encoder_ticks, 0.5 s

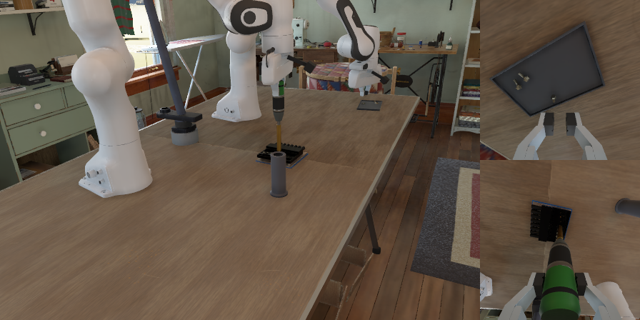R joints 29 -5 13 141 1 44 33, 408 -45 992, 0 0 -100, 14 -99 0, 35. L joints -24 27 -11 127 13 28 -67, 499 679 821, 0 -3 -100, -37 -93 3, 14. Camera 875 -1063 1251, -47 79 -39, 87 49 -6
2378,1987,2198,3652,2065,2549,2423,35,1769,2359,1928,3491,2200,2371,1283,14

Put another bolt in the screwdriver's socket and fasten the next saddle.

2378,1986,2198,3651,2066,2551,2422,25,1765,2415,1932,3471,2207,2325,1289,14
